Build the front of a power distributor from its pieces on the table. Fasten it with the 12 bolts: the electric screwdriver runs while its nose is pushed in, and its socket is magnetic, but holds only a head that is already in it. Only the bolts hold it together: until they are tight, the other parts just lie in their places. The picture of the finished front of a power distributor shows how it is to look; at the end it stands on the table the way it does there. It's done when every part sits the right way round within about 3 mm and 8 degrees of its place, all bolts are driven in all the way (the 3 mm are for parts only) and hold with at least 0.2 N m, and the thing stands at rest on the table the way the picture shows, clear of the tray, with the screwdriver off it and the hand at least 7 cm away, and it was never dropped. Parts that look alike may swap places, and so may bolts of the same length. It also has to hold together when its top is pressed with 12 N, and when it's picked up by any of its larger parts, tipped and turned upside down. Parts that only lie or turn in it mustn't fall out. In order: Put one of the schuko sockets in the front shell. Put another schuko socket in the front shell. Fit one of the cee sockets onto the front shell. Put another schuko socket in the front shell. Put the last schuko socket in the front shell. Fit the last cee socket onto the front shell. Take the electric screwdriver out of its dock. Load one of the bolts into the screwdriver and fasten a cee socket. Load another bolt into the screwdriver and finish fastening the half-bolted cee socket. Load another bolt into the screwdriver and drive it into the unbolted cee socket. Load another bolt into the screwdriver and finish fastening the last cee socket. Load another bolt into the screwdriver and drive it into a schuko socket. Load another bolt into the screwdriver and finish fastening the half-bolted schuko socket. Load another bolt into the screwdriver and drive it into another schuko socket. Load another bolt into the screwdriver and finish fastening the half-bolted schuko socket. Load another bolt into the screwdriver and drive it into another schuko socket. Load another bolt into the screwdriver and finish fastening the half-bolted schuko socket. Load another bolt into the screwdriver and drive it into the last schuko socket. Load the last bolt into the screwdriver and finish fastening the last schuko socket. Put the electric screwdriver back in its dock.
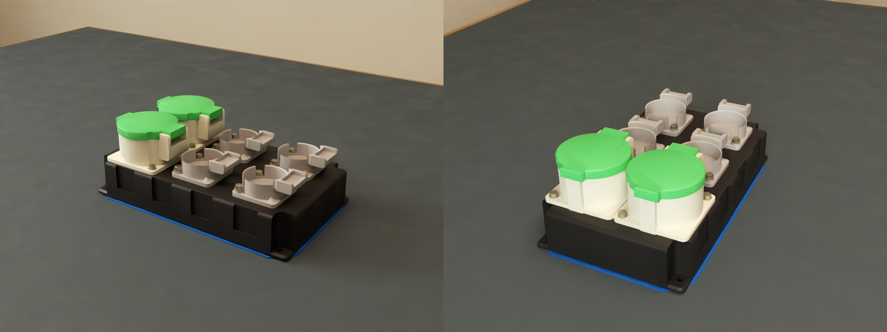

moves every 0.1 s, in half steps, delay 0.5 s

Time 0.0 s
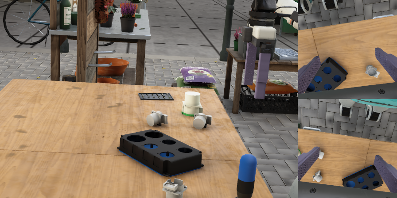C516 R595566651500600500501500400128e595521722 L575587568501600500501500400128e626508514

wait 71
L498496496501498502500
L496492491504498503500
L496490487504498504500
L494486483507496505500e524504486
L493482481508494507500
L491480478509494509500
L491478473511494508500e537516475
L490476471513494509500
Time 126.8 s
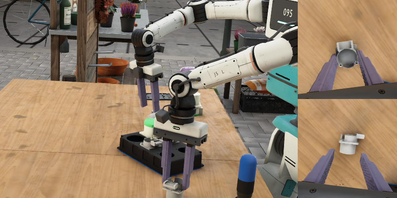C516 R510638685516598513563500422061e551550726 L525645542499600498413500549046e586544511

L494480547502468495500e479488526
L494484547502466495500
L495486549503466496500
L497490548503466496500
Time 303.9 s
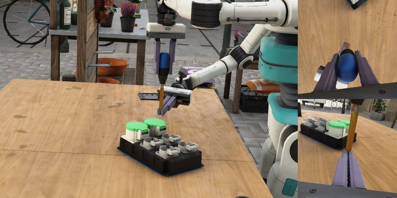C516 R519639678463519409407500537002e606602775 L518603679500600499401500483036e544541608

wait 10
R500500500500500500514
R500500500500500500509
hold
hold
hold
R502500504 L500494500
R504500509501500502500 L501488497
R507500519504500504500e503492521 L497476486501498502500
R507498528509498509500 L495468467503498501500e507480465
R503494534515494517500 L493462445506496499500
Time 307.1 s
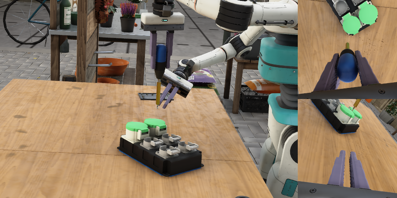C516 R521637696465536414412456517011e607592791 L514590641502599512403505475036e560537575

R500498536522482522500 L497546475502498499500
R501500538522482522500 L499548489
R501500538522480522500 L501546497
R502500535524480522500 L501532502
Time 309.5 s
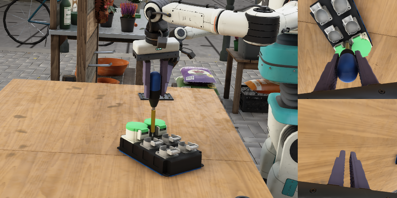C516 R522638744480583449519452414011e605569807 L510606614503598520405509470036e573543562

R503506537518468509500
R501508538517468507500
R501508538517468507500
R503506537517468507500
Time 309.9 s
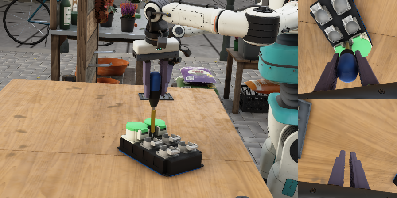C516 R523640752483588456542467416011e604567808 L510606614503598520405509470036e573543562

R503506538516468505500
R502508539516466505500
R503510537515466504500e490488498
R503508537515466504500
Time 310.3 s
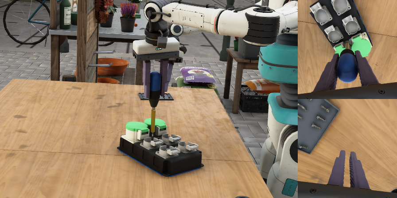C516 R523641760487593465564481425011e602566808 L510606614503598520405509470036e573543562

R501506538515466504500
R503510538516466501500
R502510539516466501500
R502512539513466500500
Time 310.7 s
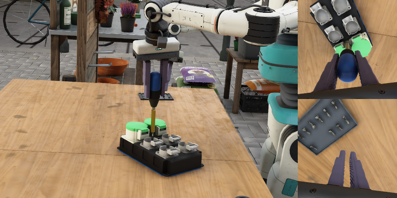C516 R524643768490596473581492442011e601565808 L510606614503598520405509470036e573543562

R501512538513466500500
R503512537513468500500
R503512534513470498500
R503510528510476497500
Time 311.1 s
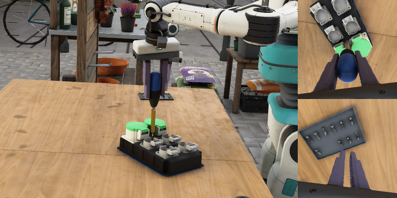C516 R524645776494598482594499465011e599563807 L510606614503598520405509470036e573543562

R500506518506484499500
R500504509504490500500
hold
hold
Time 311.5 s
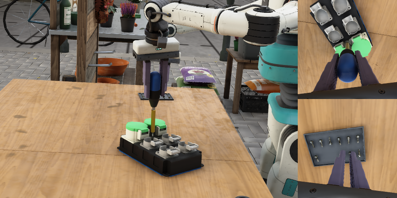C516 R524647785497600491599502490011e597563806 L510606614503598520405509470036e573543562

hold
hold
hold
hold
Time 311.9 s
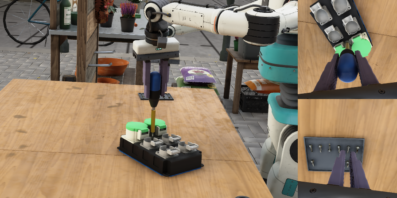C516 R525649789499600497600501504011e596563806 L510606614503598520405509470036e573543562

hold
hold
hold
hold
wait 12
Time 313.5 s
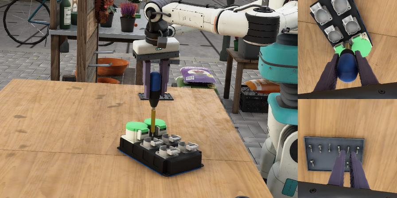C516 R525649789499600497600501504011e596563806 L510606614503598520405509470036e573543562

hold
hold
hold
hold
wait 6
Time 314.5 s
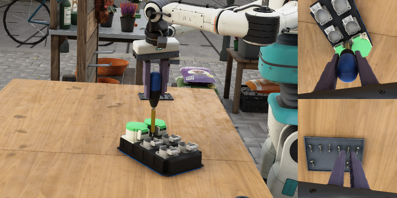C516 R525649789499600497600501504011e596563806 L510606614503598520405509470036e573543562

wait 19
R502504499 L501500502
R502510499 L502504504
R502516499500498500500 L502506504
R502520499 L501506502
R502520499
R500518500 L501502497
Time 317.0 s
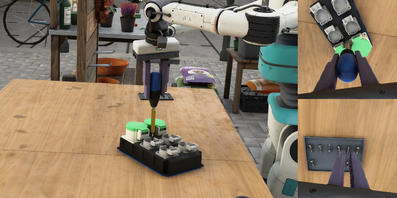C516 R525649789499600497600501504011e596563806 L510606614503598520405509470036e573543562

hold
R500504500500500500489 L500502496
L499502498497500499500
L500502500496500500500
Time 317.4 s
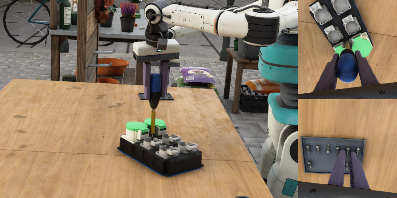C516 R525653789499600497600501505011e596564805 L510607615503598520405509470036e573543562

L502498513487500502500
R501502502 L503494525479500503500
L504496531475500503500
L503496530479500502500
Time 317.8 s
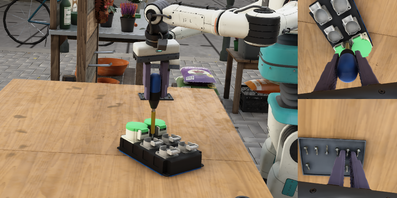C516 R525654789499600497600501505011e596565804 L510607614503598520405509470036e573543562

L503498519487500500500
hold
hold
hold
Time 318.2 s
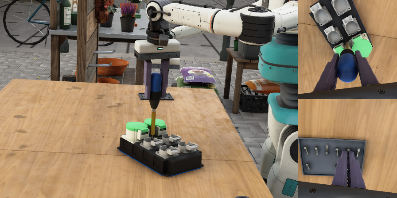C516 R525654789499600497600501505003e596565804 L511608618501600509405504469036e570543564

hold
hold
L501500502
L501506502
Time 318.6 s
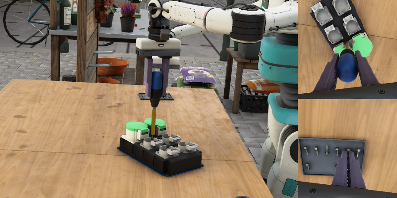C516 R525654789499600497600501505003e596565804 L511608621501600501405501469036e566543569

L503510501
L504512500
L504514500
L504514498
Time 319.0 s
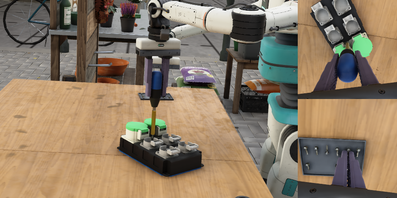C516 R525654789499600497600501505003e596565804 L511608621501600501405501469036e566543568

hold
hold
hold
L502510499e502514499
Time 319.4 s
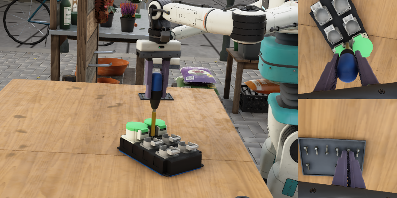C516 R525654789499600497600501505003e596565804 L511609621500600501405500469036e566543568

Re498496501 L503514501
L503514501
hold
L504514498
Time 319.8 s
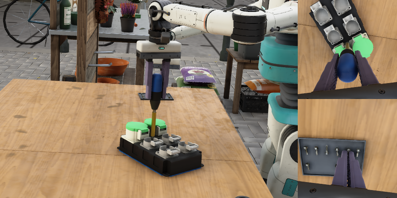C516 R525654789499600497600501505003e596565804 L511610621500600501405500469036e566543568

L504514498
L502516499
hold
hold
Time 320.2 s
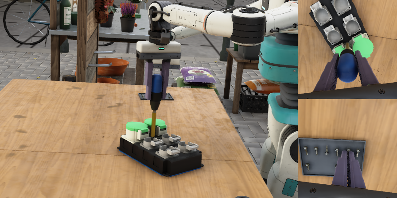C516 R525654789499600497600501505003e596565805 L511610621500600500405500469036e566544568

hold
L504516498
hold
hold
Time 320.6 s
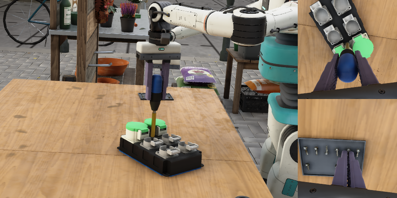C516 R525654789499600497600501505003e596565805 L511611621500600501405500469036e566545568

hold
hold
L502516499
hold
